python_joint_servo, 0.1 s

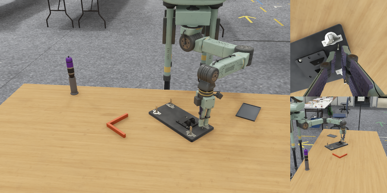R joints -49 92 86 90 -92 -94 25, 781 39 59, 0 0 -100, 92 40 0, 12. Torso joints 605. Base. Camera 1838 -119 788, -86 -9 -50, -10 100 -1
arm.servo_j([-0.856, 1.603, 1.498, 1.571, -1.607, -1.644, 0.439])
arm.gripper.move(0.012)
torso.move(0.605)
base.move(0.000, 0.000, 0.000)

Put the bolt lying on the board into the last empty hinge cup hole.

arm.servo_j([-0.858, 1.591, 1.506, 1.575, -1.594, -1.635, 0.439])
